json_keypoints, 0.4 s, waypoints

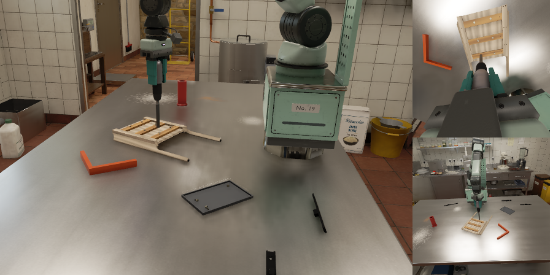R 439 35 211, 0 2 -100, -43 -90 -2, 34. Camera 166 1158 469, 9 -93 -36, -99 -11 3
{"arm": {"points": [438.4, 32.8, 331.0, 450.1, 59.3, 211.5, 426.9, 10.3, 210.6]}}

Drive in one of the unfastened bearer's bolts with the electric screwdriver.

{"arm": {"points": [438.9, 40.2, 330.4, 442.2, 49.3, 210.4, 433.7, 31.2, 210.5]}}
